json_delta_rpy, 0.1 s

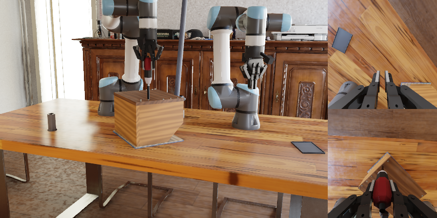R 542 47 366, 1 0 -100, 5 -100 0, 30. L 482 480 301, 0 0 -100, 75 -67 0, 10. Camera 1868 602 491, -92 -33 -22, -34 94 0

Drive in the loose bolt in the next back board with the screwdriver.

{"right": {"grip": 0.01}}
